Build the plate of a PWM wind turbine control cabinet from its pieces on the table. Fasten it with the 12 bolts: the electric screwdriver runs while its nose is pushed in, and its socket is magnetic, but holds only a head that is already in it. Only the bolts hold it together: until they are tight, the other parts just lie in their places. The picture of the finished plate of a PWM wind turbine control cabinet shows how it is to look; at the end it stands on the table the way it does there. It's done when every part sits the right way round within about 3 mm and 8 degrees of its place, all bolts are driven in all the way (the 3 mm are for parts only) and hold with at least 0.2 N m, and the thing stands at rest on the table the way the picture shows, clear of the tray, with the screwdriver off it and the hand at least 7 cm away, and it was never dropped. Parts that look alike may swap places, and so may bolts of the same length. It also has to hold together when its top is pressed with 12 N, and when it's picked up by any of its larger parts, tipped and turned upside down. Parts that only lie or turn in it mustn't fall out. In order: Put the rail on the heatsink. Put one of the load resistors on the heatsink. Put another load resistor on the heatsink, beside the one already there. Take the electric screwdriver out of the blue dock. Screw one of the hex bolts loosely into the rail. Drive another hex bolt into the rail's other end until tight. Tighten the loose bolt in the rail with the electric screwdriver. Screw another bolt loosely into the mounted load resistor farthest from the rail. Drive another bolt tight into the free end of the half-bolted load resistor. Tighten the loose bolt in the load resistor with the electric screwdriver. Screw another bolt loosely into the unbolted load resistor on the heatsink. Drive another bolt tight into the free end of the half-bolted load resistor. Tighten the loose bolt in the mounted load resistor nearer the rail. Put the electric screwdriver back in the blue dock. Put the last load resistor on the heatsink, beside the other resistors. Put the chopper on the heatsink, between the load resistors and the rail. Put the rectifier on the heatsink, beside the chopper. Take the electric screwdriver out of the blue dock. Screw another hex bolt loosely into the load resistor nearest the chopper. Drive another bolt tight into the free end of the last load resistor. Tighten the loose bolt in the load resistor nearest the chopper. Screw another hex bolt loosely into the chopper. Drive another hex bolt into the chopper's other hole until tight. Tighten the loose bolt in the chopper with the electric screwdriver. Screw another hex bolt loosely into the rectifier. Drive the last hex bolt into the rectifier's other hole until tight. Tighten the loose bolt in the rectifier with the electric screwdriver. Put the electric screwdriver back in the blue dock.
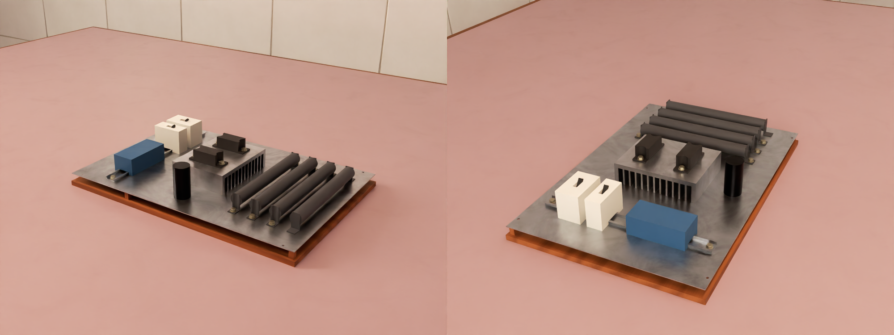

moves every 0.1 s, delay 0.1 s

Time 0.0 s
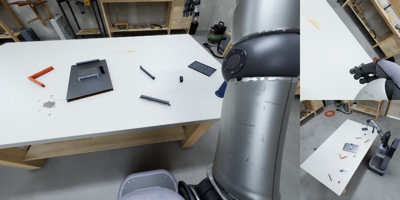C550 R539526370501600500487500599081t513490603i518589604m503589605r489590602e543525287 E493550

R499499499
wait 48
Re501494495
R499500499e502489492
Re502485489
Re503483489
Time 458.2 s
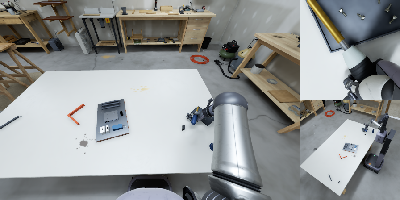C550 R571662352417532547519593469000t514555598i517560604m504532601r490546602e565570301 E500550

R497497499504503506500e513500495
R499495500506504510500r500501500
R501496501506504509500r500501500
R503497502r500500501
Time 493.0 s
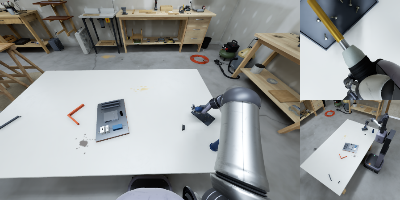C550 R577646356431536563489580441000t514556598i518561605m504532602r490546602e567563299 E500550

R486506486509480488500r500497499
R487508487508481489500t502514491
R489512489508483490500
R493518492507486492500r500502501
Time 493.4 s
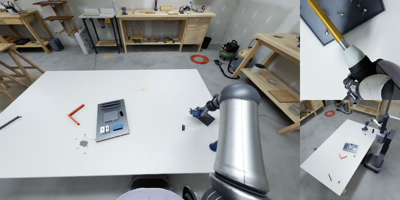C550 R572649351423540551511586450000t514555598i518560605m504532602r490544601e564560299 E500550

R496523495506488494500r500503501
R498525497505490495500
R499523498504493496500t502513492r500499500
R499518498503495497500r500497499
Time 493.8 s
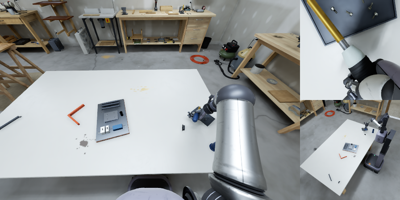C550 R570656349420542542524588459000t514556598i518560605m504532602r490547602e563563300 E500550

R499511499502497498500
R499506499501498498500t502514491r500501500
hold
hold
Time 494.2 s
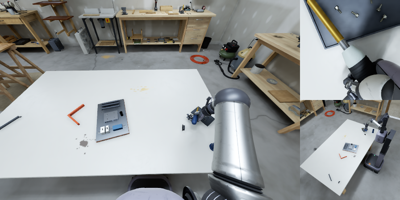C550 R570661349418542539528588463000t514555598i518560605m504532602r490544601e564566301 E500550

Rt502513492r500499499
Rr500497499
hold
Rt502514491
Rr500502501
Rr500503501
hold
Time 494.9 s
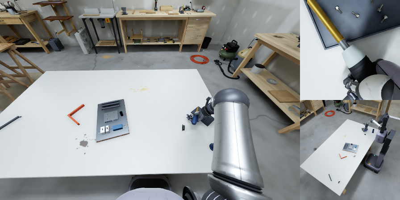C550 R570662349419543539529588463000t514556598i518560605m504532602r489544601e563567301 E500550

Rt502513492r500499500
Rr501497499
hold
Rr500501500
Rt502514491
hold
Rr500498499
Rt502513492
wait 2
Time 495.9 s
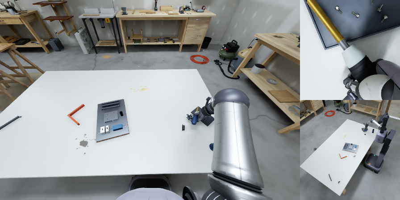C550 R570662349419543539529588463000t514556598i518560605m504532602r490545601e563567301 E500550

Rt502514491r500501501
hold
hold
Rr500501500
Rt502513492
hold
Rr500498499
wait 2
Rr500500501
R500498500t502514491r500501501
R500499500r500502501
R500501501r500502501
R499502502r500501500
R499503503t502513492r500499499
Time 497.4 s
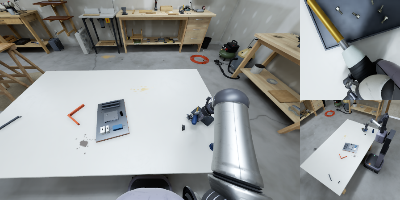C550 R571662350419543539529588463000t514556598i518560605m504532602r490546602e563567301 E500550

R498502502
R498501501r500498499
hold
R499499500500500499500
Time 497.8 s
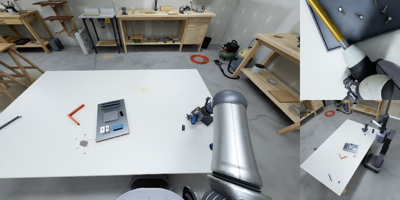C550 R570663351419543539529588463000t514555598i518560605m504532602r490545601e563569301 E500550

hold
hold
hold
Rr500501500
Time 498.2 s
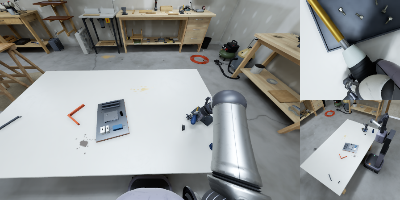C550 R570663351419543540529588463000t514555598i518560605m504532602r490545601e563569301 E500550

Rt503514491
R500498500
R501499502r500499500
R502499502
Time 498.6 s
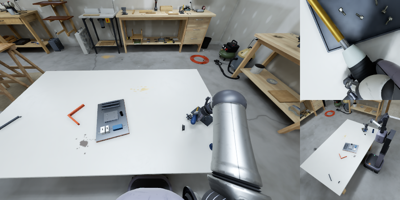C550 R570663351419543540529588463000t514556598i518560605m504532602r490546601e563569301 E500550

Rt502513492i499492498
hold
Rr500501500
hold
